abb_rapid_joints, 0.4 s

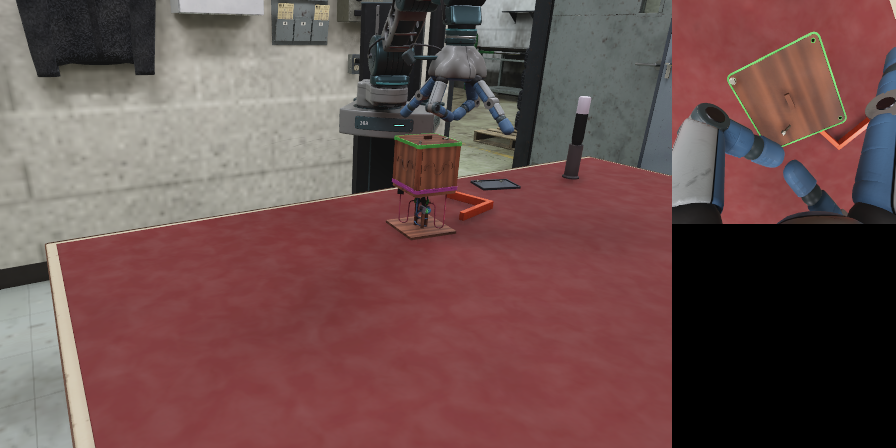R joints -22 -3 45 54 0 81 -123, 666 274 984, 0 0 -100, -85 53 0, 7, tips 0 -13 127, 124 0 138, 0 13 127, -124 0 138. Torso joints 587. Base. Camera 1744 328 1169, -90 -25 -36, -27 96 2
MoveAbsJ [-21.8,-3.4,45.2,54.4,0.1,80.7,-123.3], vmax, fine, tool0;
g_MoveTo 6.9;
Set_thumb [0.0,-13.1,127.4];
Set_index [123.8,0.0,138.4];
Set_middle [0.0,12.9,127.2];
Set_ring [-124.0,0.0,138.0];
Set_torso [586.9];
Set_base [0.0,0.0,0.0];

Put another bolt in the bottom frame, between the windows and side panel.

MoveAbsJ [-21.6,-3.4,44.8,56.9,-1.1,78.2,-122.4], vmax, fine, tool0;
g_MoveTo 6.8;
Set_thumb [0.0,-13.0,127.8];
Set_index [124.3,0.0,138.2];
Set_middle [0.0,13.1,127.4];
Set_ring [-123.9,0.0,137.8];
Set_base [-0.2,0.0,0.0];
